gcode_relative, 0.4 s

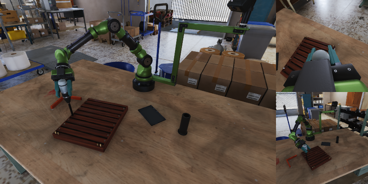R 543 -138 194, 57 57 -59, 71 -71 0, 41. Camera 871 459 586, -72 -42 -54, -51 86 1

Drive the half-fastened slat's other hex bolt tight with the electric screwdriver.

G91 G1 X-0.7 Y0.4 Z-0.9 A0.0 B0.0 C0.0 S31.6
